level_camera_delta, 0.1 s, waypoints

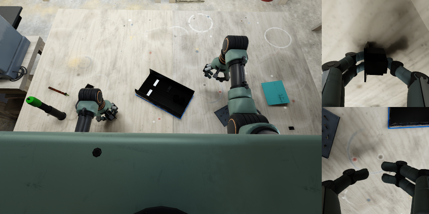R 270 695 429, -2 100 2, -87 -3 50, 20, tips 0 -19 129, 12 18 130, -12 18 130. L -277 799 262, 1 100 0, -72 0 -69, 31, tips 0 25 145, 12 -23 146, -12 -23 146. Base. Camera 830, 0 93 36, 100 0 0

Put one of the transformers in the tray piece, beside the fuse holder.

R501500500500500498499t500500500i500500500m500500500 L500496500500500500485t500466483i500526490m500526490 B500500500
